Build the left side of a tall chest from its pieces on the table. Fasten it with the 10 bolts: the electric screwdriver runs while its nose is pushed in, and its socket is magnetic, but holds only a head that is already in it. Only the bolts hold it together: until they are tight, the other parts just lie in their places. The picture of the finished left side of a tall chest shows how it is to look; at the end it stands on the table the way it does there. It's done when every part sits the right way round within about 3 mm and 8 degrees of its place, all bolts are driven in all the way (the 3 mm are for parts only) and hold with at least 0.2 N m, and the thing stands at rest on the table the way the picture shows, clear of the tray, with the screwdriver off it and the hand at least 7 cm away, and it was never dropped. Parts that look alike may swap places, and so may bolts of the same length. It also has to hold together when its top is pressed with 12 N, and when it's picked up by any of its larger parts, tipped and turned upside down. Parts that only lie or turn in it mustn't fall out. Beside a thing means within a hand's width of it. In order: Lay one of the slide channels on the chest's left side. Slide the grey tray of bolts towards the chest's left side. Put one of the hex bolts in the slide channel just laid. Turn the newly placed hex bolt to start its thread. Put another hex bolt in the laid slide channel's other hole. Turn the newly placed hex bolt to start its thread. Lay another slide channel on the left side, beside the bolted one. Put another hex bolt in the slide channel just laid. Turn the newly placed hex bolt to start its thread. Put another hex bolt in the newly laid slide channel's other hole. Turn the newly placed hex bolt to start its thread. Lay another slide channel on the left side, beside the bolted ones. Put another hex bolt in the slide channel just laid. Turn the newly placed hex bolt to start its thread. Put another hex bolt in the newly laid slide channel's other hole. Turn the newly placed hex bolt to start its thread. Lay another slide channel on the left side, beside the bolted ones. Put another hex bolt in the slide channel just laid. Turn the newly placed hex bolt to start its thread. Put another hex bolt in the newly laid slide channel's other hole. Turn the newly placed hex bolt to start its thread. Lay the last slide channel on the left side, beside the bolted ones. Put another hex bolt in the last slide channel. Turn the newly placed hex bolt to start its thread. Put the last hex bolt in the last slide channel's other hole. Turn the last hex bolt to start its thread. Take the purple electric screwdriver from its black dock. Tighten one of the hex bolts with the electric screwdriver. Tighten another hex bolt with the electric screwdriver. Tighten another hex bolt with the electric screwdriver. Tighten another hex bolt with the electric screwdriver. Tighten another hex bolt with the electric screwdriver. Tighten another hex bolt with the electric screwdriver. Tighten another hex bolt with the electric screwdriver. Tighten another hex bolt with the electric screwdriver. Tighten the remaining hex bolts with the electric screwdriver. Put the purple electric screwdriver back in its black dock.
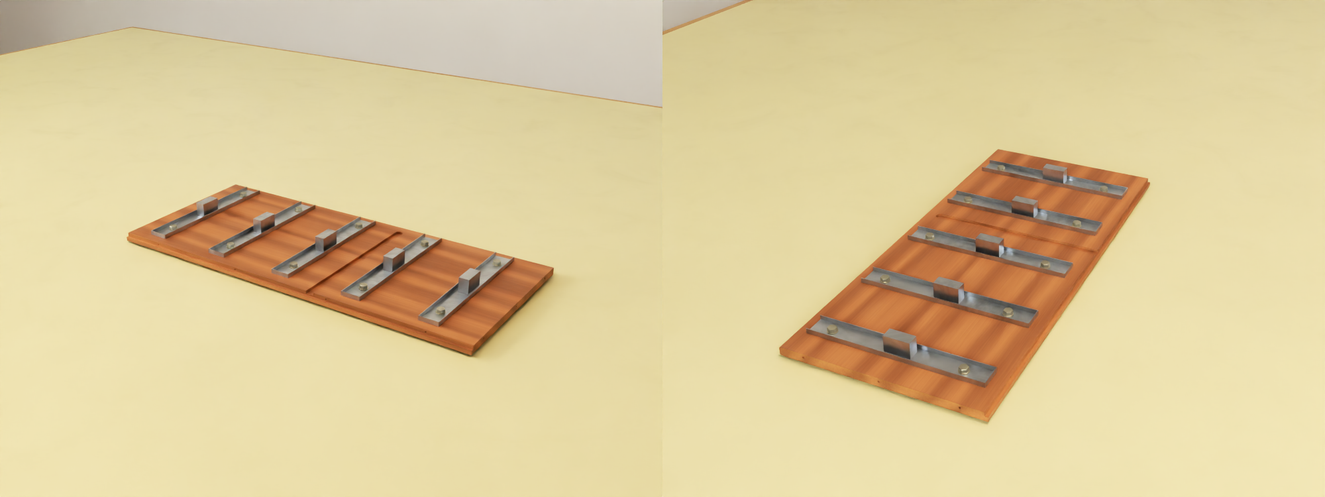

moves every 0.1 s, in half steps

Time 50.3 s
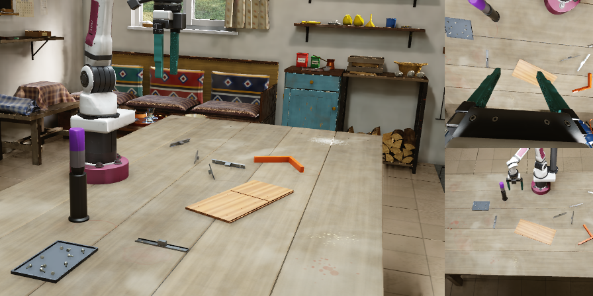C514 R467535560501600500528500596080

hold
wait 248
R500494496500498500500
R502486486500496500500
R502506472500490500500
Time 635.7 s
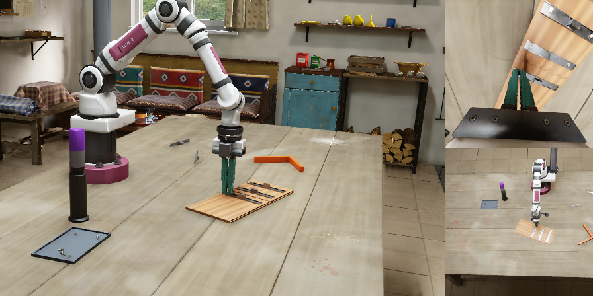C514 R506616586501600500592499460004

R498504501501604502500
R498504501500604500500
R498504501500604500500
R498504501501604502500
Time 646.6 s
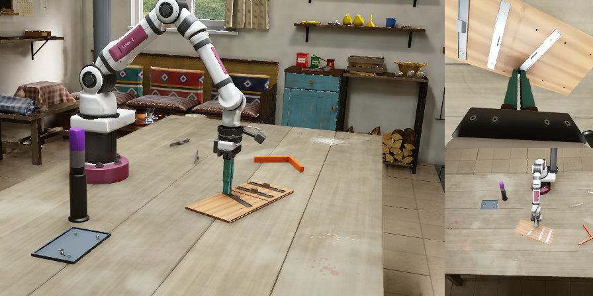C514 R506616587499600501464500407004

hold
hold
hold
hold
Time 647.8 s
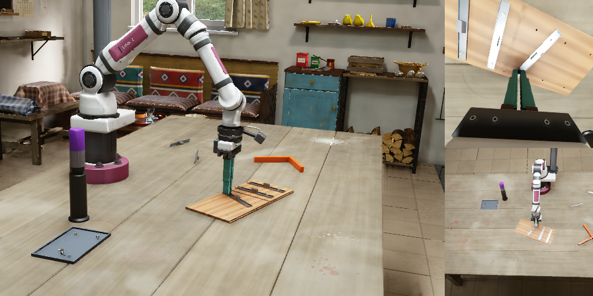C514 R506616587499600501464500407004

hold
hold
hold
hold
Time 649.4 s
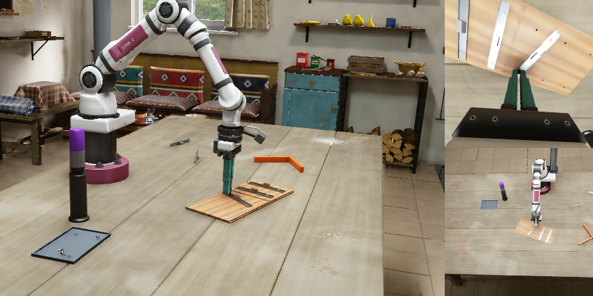C514 R506616587499600501464500407004

hold
hold
hold
hold
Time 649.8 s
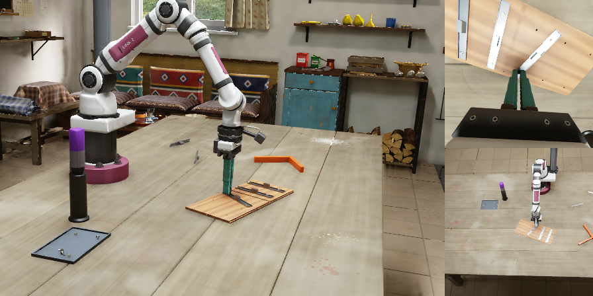C514 R506616587499600501464500407004

hold
hold
hold
hold
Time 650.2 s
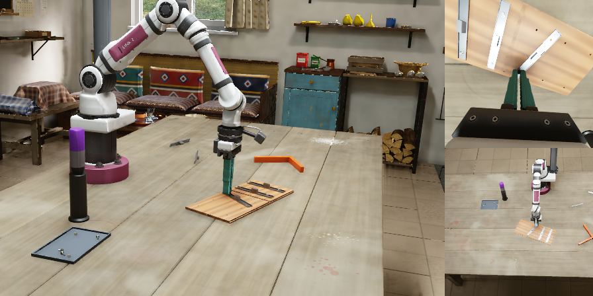C514 R506616587499600501464500407004

hold
hold
hold
hold
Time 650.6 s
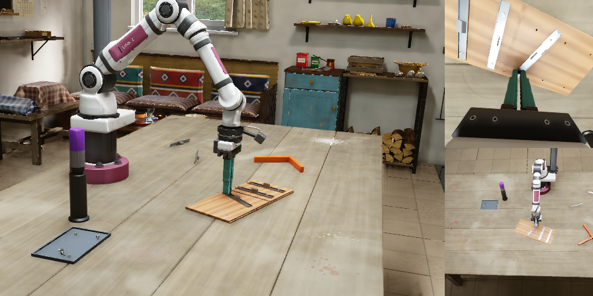C514 R506616587499600501464500407004

hold
hold
hold
hold
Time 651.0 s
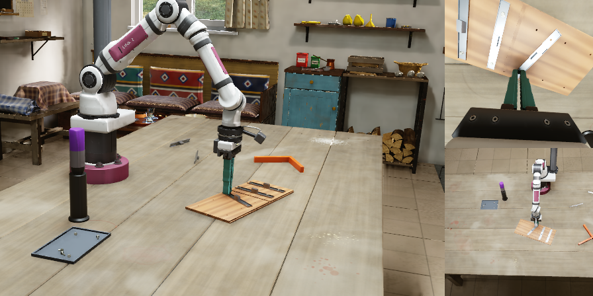C514 R506616587499600501464500407004

hold
hold
hold
hold
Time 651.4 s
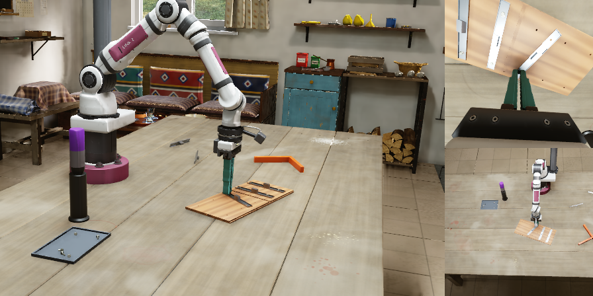C514 R506616587499600501464500407004

hold
hold
hold
hold
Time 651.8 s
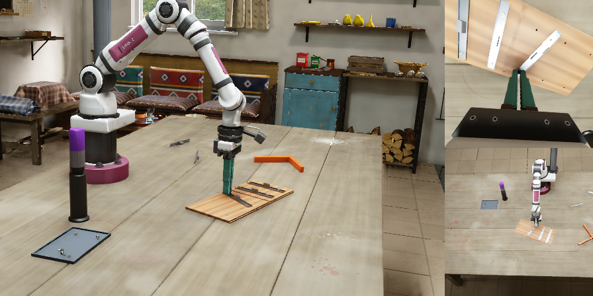C514 R506616587499600501464500407004

hold
hold
hold
hold
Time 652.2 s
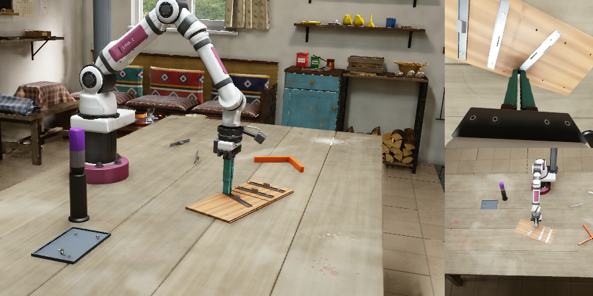C514 R506616587499600501464500407004

hold
hold
hold
hold
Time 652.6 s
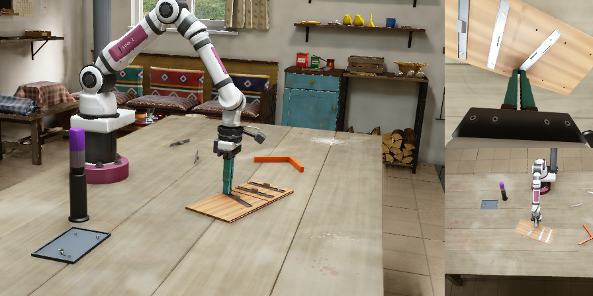C514 R506616587499600501464500407004

hold
hold
hold
hold
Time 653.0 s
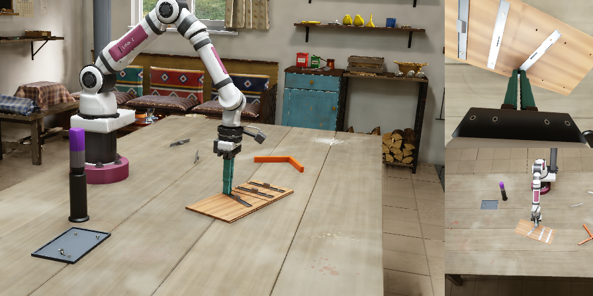C514 R506616587499600501464500407004

hold
hold
hold
hold
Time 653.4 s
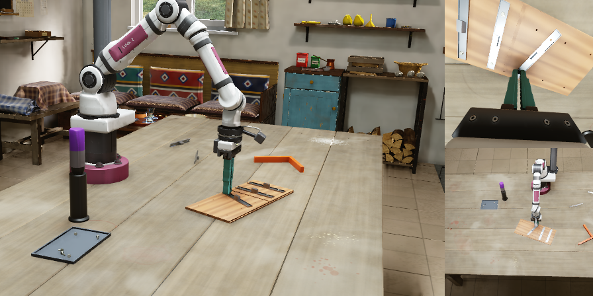C514 R506616587499600501464500407004

hold
hold
hold
hold
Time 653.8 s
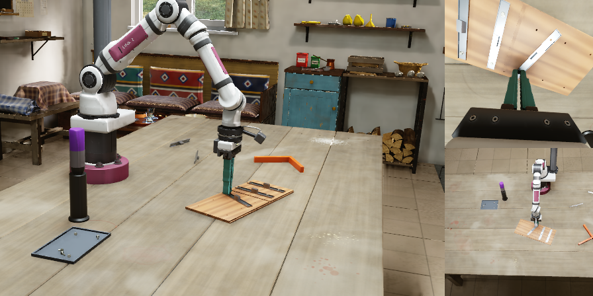C514 R506616587499600501464500407004

hold
hold
hold
hold
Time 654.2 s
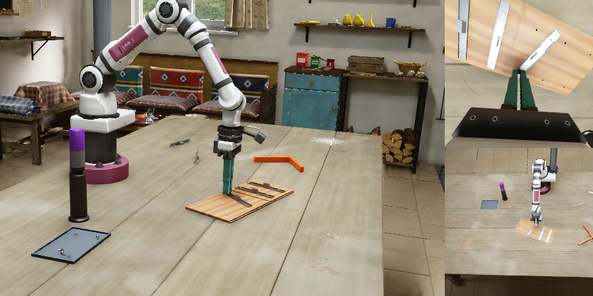C514 R506616587499600501464500407004

hold
hold
hold
hold
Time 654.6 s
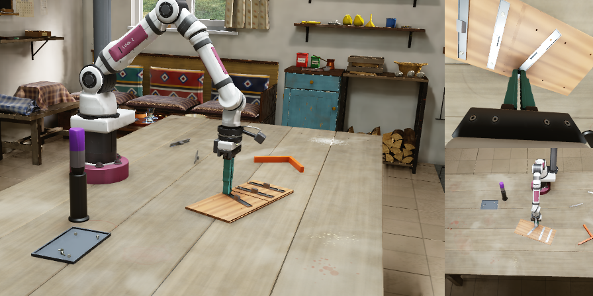C514 R506616587499600501464500407004

hold
hold
hold
hold
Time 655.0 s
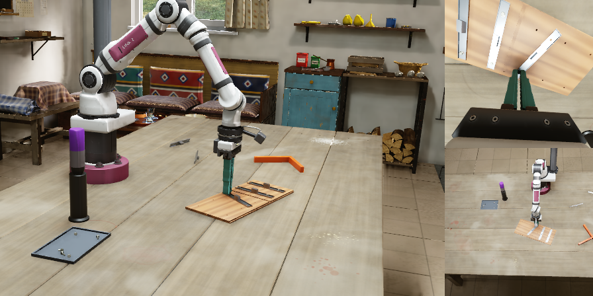C514 R506616587499600501464500407004

hold
hold
hold
hold
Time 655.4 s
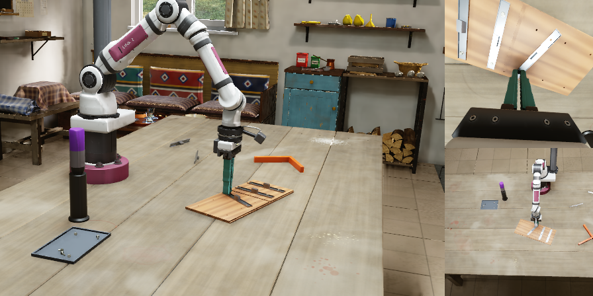C514 R506616587499600501464500407004

hold
hold
hold
hold
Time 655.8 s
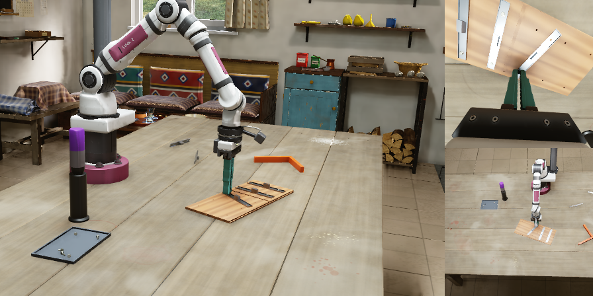C514 R506616587499600501464500407004

hold
hold
hold
hold
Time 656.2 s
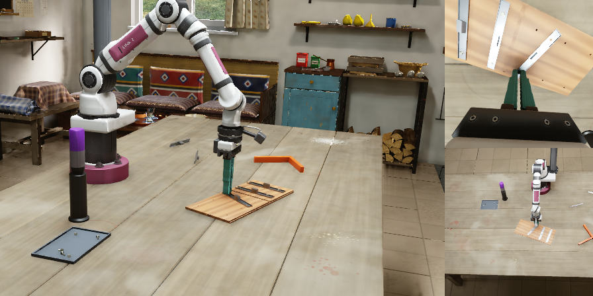C514 R506616587499600501464500407004

hold
hold
hold
hold
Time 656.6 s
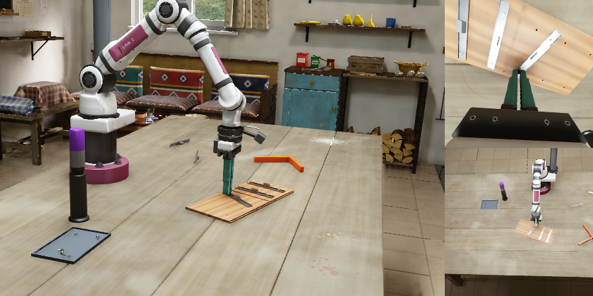C514 R506616587499600501464500407004

hold
hold
hold
hold
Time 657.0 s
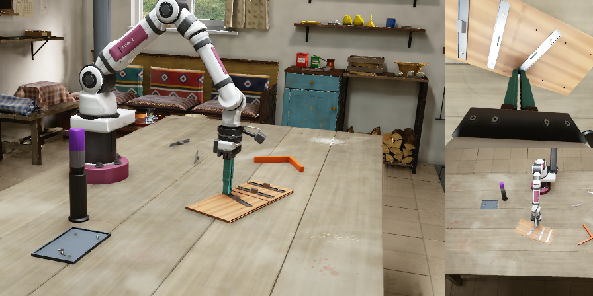C514 R506616587499600501464500407004

hold
hold
hold
hold
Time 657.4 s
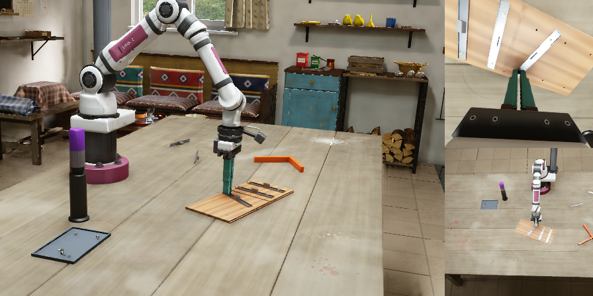C514 R506616587499600501464500407004

hold
R500500500
R498502501
hold
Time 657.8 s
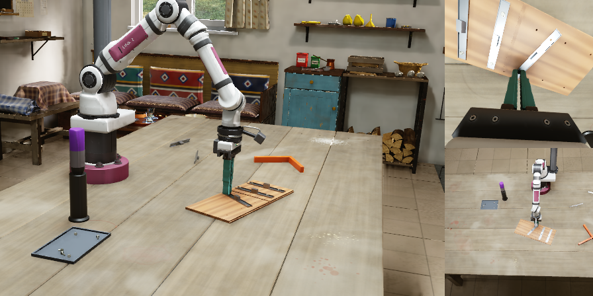C514 R506616587499600500464500407004

R500500500500500500518
hold
hold
hold
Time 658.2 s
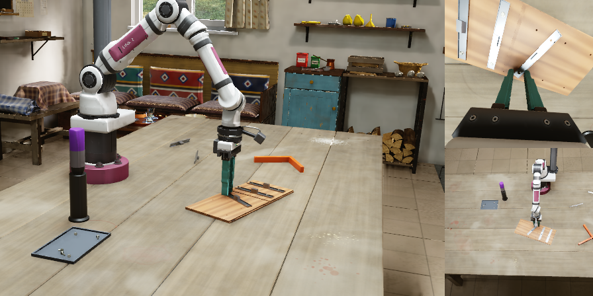C514 R506616587499600500464500407022

R499496498
R495480489500502500500
R485466474500506500500
R471468452501510502500
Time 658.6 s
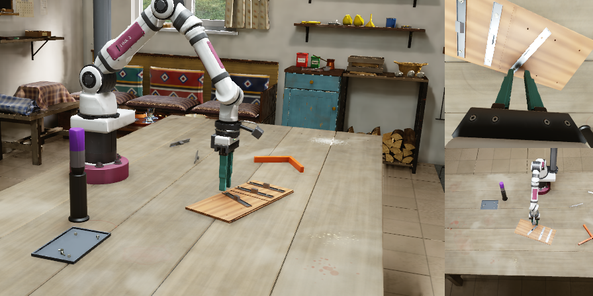C514 R504611583499600501461500408022

R459476431500514504500
R451482422500518504500
R448484419500522504500
R442486417500526504500
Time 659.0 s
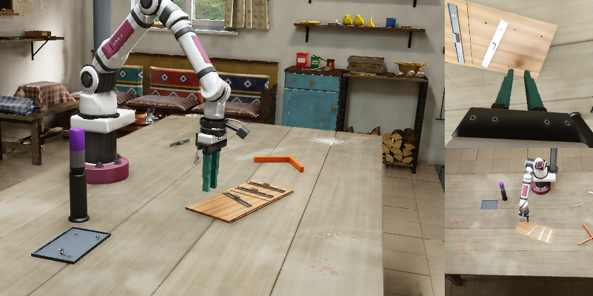C514 R493607566497600502448500415022

R438488417500526504500
R435490421500526504500
R433494424500528504500
R430496428500530504500
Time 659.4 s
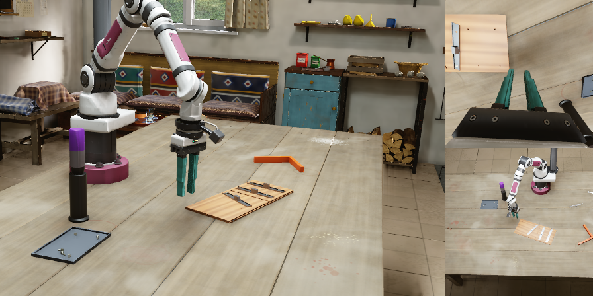C514 R479605549496600505431501428022

R426498430500530504500
R422502434503530505500
R421504437503530505500
R420508440500530504500
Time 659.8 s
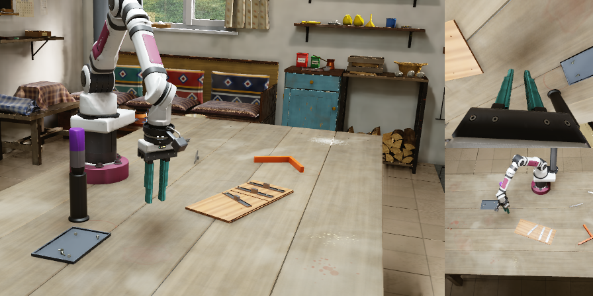C514 R462605535495600508416500445022

R417512443500528504500
R415514447502528504500
R414516449502526504500
R413516452502524504500
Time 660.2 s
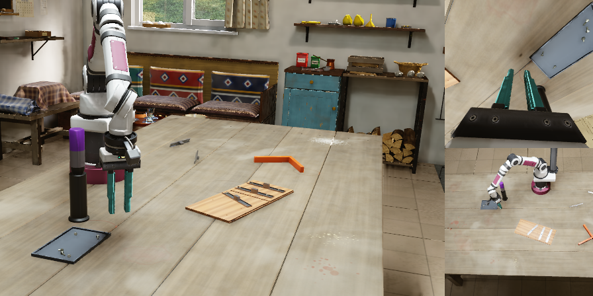C514 R443608523496599511407500463022

R414516454501522502500
R420518457501518502500
R432520463499514503500
R450526472499510503500
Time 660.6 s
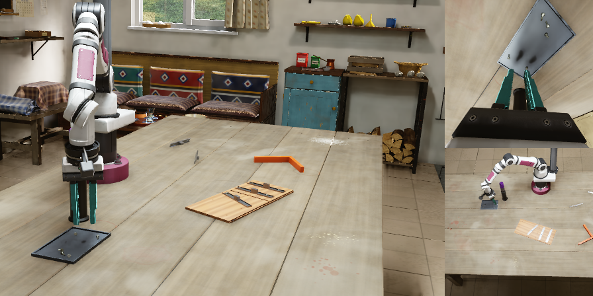C514 R427612515497599513403500476022

R468528480499508503500
R484518490
hold
hold
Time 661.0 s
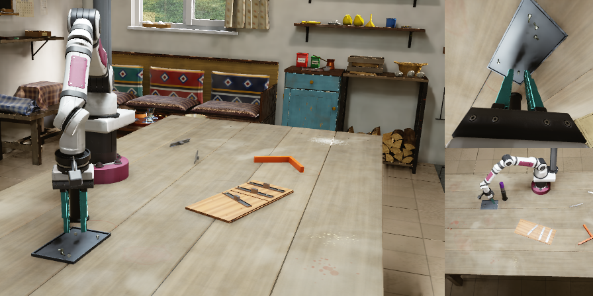C514 R424615513497599513402499478022

hold
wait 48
R500500500500500500487
R502502499500498500500
hold
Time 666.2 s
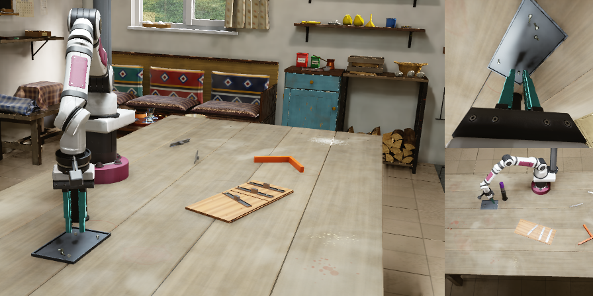C514 R424615513496599513403499477010

R502502499500498500500
R501504497500498500500
R501508497
R500508500
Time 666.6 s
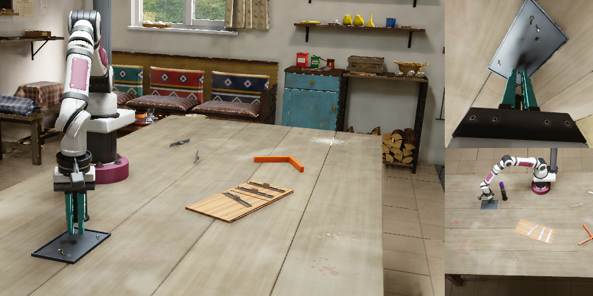C514 R425616512496599513403499476009

R500506500
R500506500
R500506500
R500506500
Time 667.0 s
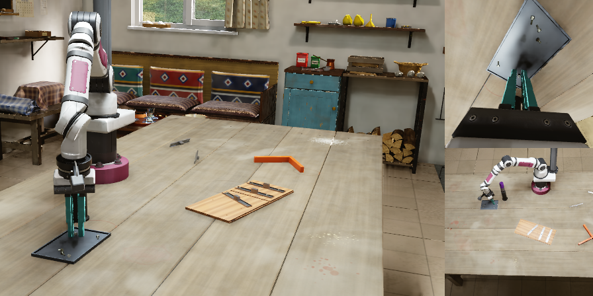C514 R425617513496599513403499476009

R500506500
R500500500
hold
hold
hold
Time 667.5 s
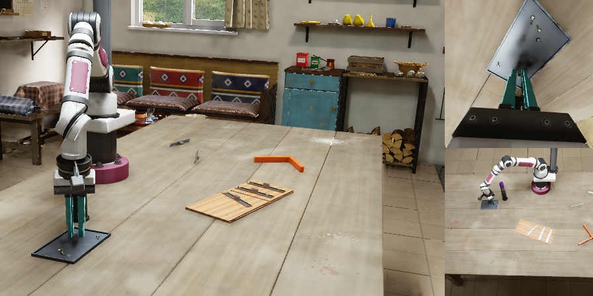C514 R425618513496599513403499476009

hold
hold
R500500500500500500491
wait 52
R500492500501496497500
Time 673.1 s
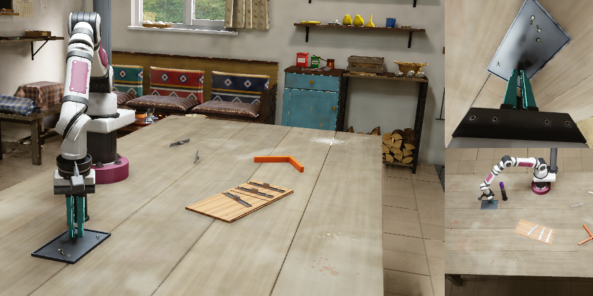C514 R425618513496599513403499476006

R500482500503490492500
R500480500503480480500
R500488500504468469500
R498494501503462462500
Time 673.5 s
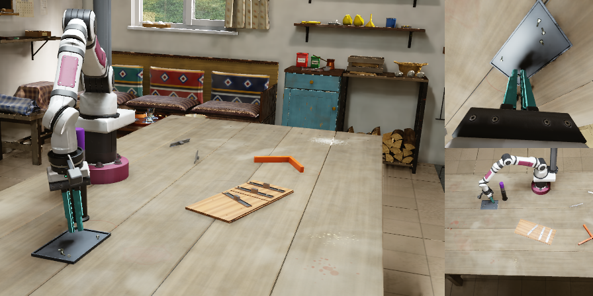C514 R425614513508599515409513462006

R499494498501460457500
R499496498494458454500
R500496500488460450500
R500494500483462448500
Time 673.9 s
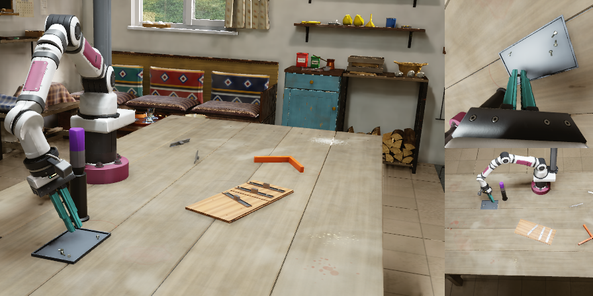C514 R424613513535592518434538436006

R499494498476464447500
R499496498469468448500
R499496498465472448500
R499496498459476449500
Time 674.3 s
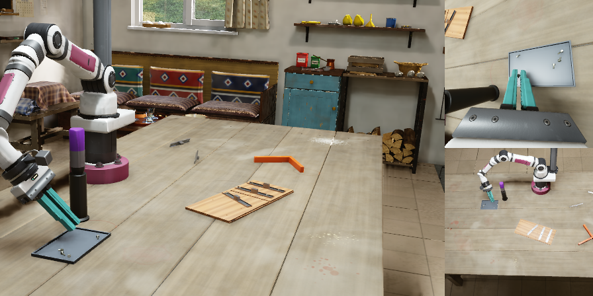C514 R424612512565575512468541414006

R499496498453480452500
R499498498453486456500
R499500498454492463500
R499504498460498469500
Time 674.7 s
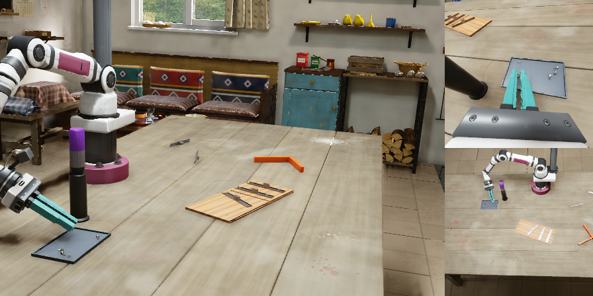C514 R424612511585552497488515402006

R500506500468500476500
R501504502479502486500
R500502500491502496500
hold
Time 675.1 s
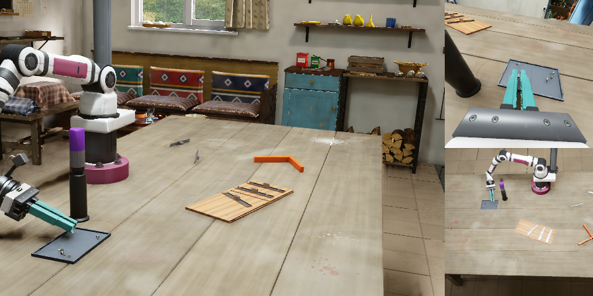C514 R424612511591540489488499401006

hold
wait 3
R501502502
R501504502
R500506500
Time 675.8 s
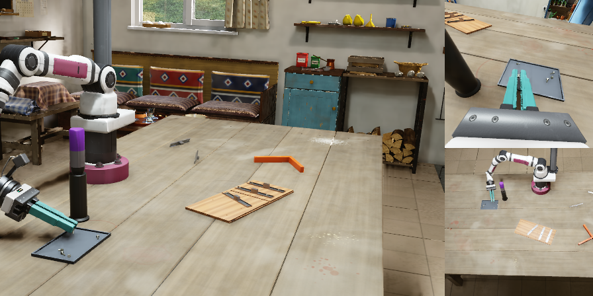C514 R424613512591541489488499401006

R500506500
R500504500
R499504498
R499504498
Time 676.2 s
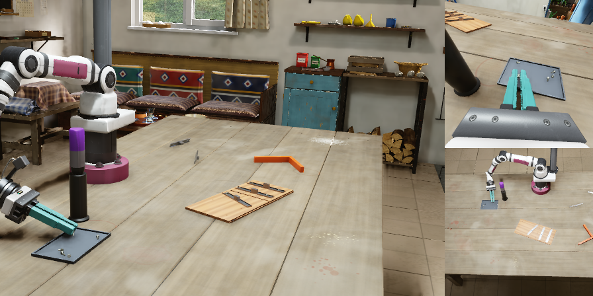C514 R424614511591541489488500401006

R500504500
R500504500
R500504500
R500504500
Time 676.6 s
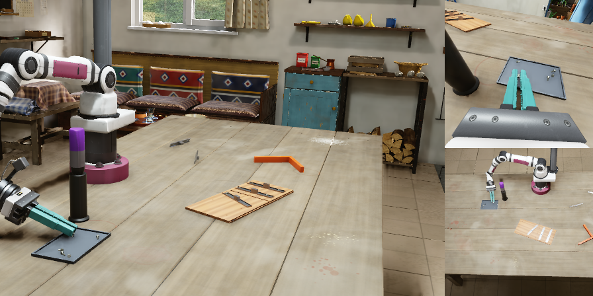C514 R424615511591541489488500401006

R500500500
hold
hold
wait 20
R500500500500500500520
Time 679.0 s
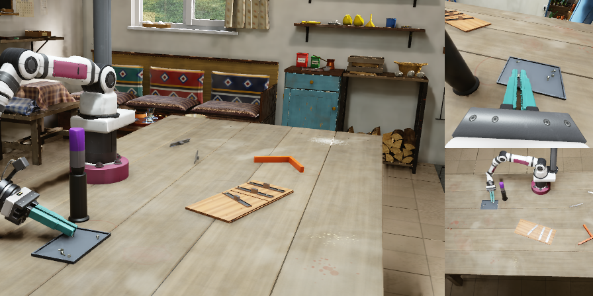C514 R424615511591541489488500401006

hold
hold
hold
R500500500500498500500
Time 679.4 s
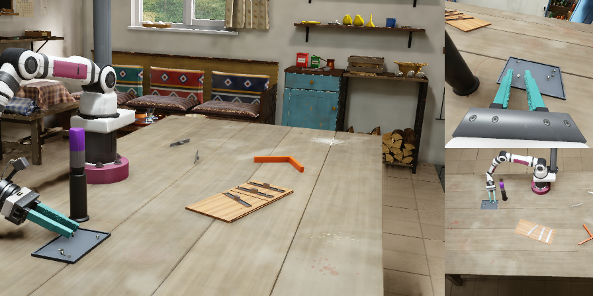C514 R424615511591541489488499401026

R500498500496490511500
R501498502493480526500
R501498502487468540500
R502498499484458553500
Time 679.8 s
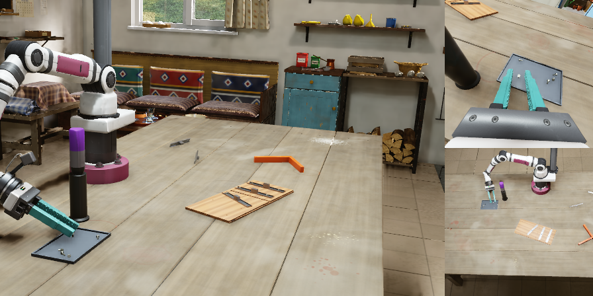C514 R424615512583556499504493400026

R500498500482454561500
R498498501479450565500
R497498499476448564500
R497500499475448562500
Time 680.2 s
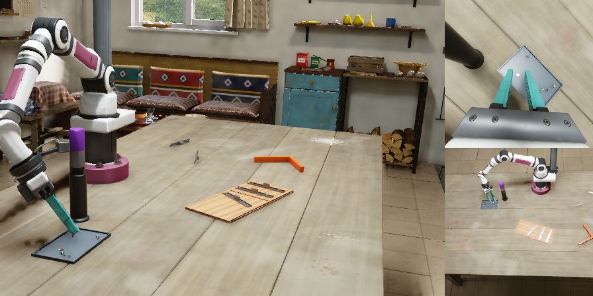C514 R424614511546588512544489411026

R498500501474450556500
R498498501475452548500
R498500501481458537500
R498500501485468528500
